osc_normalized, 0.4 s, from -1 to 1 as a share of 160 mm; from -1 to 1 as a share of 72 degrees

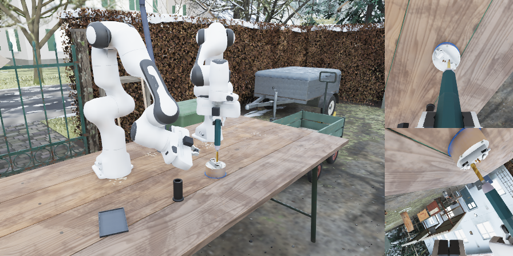R 463 -198 945, 35 83 -44, -69 54 48, 2. L 429 -19 1027, 1 0 -100, 90 44 0, 28. Camera 1232 -954 1387, -69 66 -30, 69 72 0

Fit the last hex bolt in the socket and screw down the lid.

[-0.069, 0.288, -0.164, -0.005, -0.339, 0.125, 1.00, 0.005, -0.006, -0.003, 0.000, 0.000, 0.000, 0.99]
